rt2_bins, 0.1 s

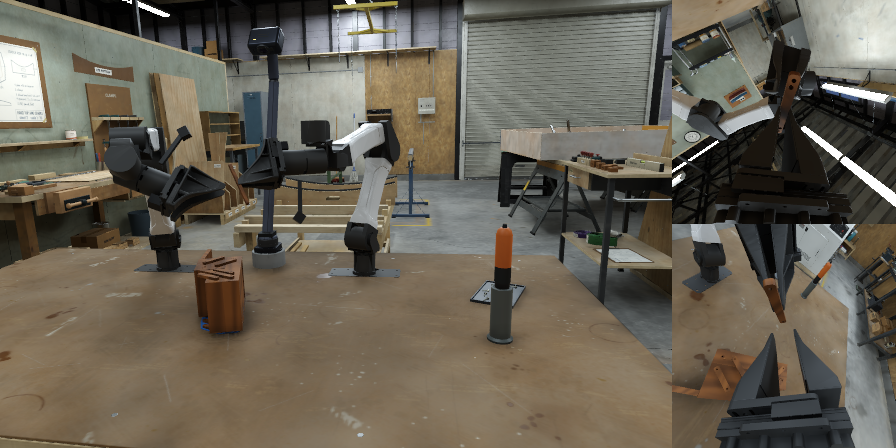R 396 34 291, -18 90 -40, 70 41 59, 25. L 364 76 297, 49 -87 1, 72 41 56, 10. Camera 1331 450 419, -96 -17 -21, -17 99 -3

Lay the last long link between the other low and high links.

0 128 128 128 128 128 128 168 127 127 131 127 126 127 255
